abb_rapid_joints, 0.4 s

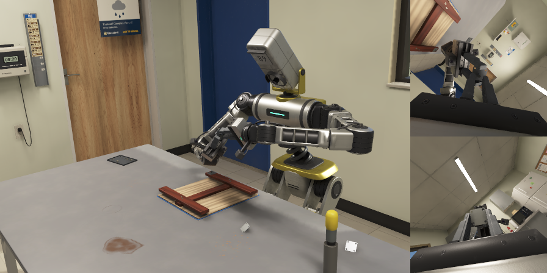R joints 36 34 -56 110 40 32 -126, 437 -2 1090, 31 66 68, 86 10 -49, 33. L joints 92 51 -87 103 -18 43 49, 436 22 1099, -5 -98 -18, 51 -17 84, 16. Torso joints 351. Base. Camera 1451 1092 1529, -62 -73 -29, -75 66 -5
T_ROB_R: MoveAbsJ [36.2,34.0,-55.5,110.4,40.4,31.8,-126.1], vmax, fine, tool0;
T_ROB_R: g_MoveTo 32.7;
T_ROB_L: MoveAbsJ [92.1,51.0,-86.8,103.0,-17.7,43.1,48.7], vmax, fine, tool0;
T_ROB_L: g_MoveTo 16.5;
Set_torso [351.4];
Set_base [0.0,0.0,0.0];

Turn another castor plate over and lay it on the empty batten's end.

T_ROB_R: g_MoveTo 0.0;
T_ROB_L: MoveAbsJ [91.6,49.7,-86.9,103.1,-18.0,41.6,48.6], vmax, fine, tool0;
Set_base [-0.1,0.0,0.0];
